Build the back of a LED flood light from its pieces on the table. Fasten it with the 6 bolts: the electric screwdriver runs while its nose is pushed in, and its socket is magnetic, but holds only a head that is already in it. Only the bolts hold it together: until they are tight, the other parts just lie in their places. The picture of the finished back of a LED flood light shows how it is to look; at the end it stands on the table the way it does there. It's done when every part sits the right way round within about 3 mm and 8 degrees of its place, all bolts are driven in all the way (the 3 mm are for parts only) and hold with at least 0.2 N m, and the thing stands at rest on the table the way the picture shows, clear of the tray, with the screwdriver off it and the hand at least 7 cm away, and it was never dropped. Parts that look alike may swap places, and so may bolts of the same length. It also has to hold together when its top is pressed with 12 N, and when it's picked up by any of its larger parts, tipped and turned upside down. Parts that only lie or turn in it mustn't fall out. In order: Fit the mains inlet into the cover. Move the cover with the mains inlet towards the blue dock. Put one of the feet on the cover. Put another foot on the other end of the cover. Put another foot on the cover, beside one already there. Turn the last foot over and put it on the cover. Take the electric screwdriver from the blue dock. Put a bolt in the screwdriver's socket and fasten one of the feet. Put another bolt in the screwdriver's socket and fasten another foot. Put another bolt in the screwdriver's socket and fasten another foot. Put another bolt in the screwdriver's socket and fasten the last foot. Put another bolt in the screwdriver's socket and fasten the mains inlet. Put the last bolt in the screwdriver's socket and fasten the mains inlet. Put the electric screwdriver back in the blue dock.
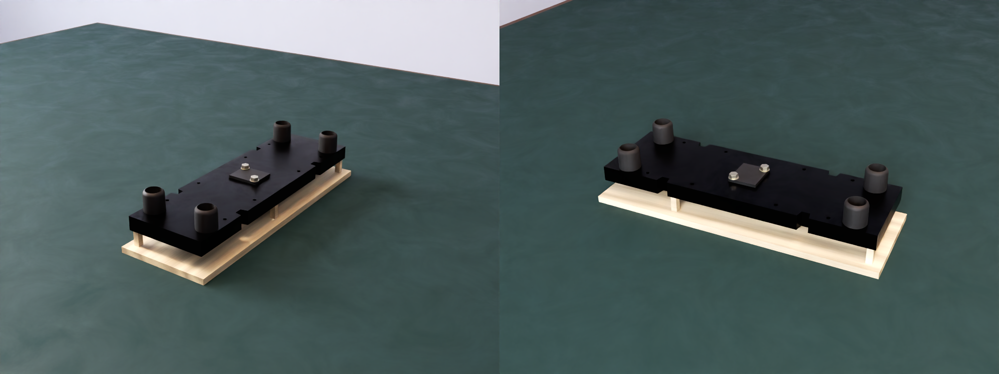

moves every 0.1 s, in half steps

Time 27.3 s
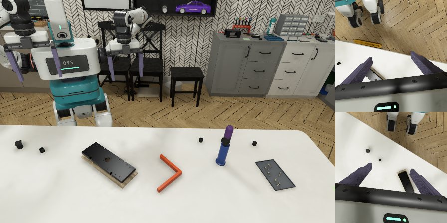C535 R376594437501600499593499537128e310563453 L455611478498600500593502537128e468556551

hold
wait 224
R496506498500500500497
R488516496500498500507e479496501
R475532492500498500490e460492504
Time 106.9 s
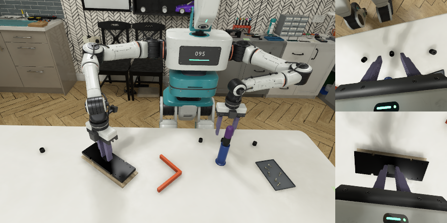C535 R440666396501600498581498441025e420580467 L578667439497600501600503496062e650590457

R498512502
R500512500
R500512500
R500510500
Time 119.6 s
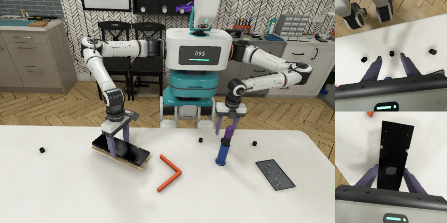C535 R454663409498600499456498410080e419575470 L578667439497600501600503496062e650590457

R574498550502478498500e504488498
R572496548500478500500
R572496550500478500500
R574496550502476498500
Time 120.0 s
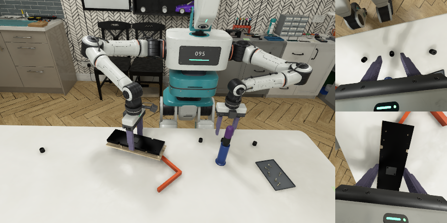C535 R468663418498600498469498405080e420573469 L578667439497600501600503496062e650590457

R574498550502476498500
R572498550500478500500
R572498550500478500500e527486473
R572498550502478498500
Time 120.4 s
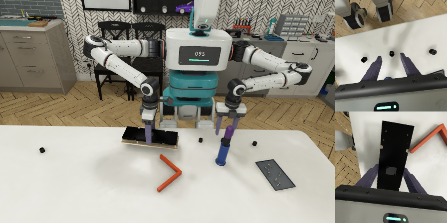C535 R486663430498600498489498401080e424571464 L578667439497600501600503496062e650591457

R570498548502478498500
R567502546500480500500
R549518536500484500500
R529534523502490498500
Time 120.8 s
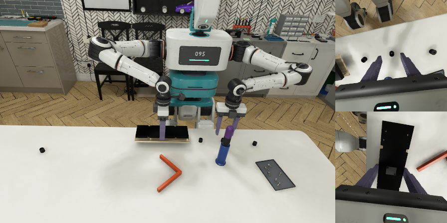C535 R499666438498600498502498400080e432571456 L578667439497600501600503496062e650591457

R510536508
R502528502500500500500e508510490
R500514500
hold
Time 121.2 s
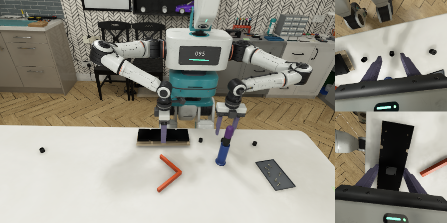C535 R499671439499600499503499400080e434574454 L578667439497600501600503496062e650590457

hold
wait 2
R500500502
R500502502
R500504502
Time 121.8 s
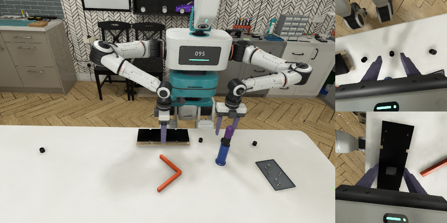C535 R499671439499600499503499400080e434574454 L578667439497600501600503496062e650590457

R500504500
R500504500
R500504500
hold
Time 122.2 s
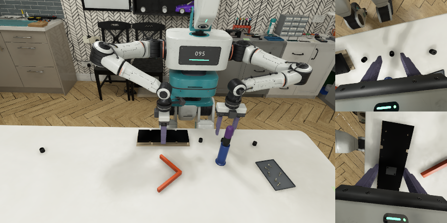C535 R499673439499600498503499400080e434574454 L578667439497600501600503496062e650590457

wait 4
R498502500500500500520
hold
R498500500
hold
hold
